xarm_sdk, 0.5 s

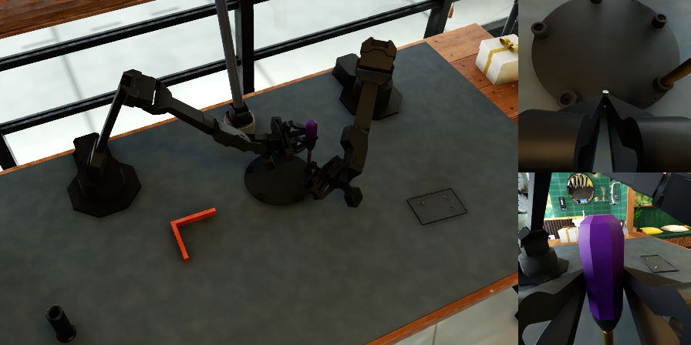R 264 113 162, 19 97 -11, 98 -19 1, 30. L 334 71 37, -52 -32 -79, -53 85 1, 2. Camera 1222 -504 1310, -59 28 -76, 43 90 0
right.set_servo_cartesian([264.0, 113.1, 162.4, 175.2, -83.5, 83.6])
right.set_gripper_position(381)
left.set_servo_cartesian([334.5, 70.7, 37.2, 179.4, -37.4, -147.3])
left.set_gripper_position(22)

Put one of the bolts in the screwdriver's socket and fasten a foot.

right.set_servo_cartesian([263.9, 113.2, 162.0, 176.1, -83.5, 82.7])
right.set_gripper_position(252)
left.set_servo_cartesian([327.0, 66.2, 21.4, 179.9, -38.1, -148.4])
left.set_gripper_position(0)
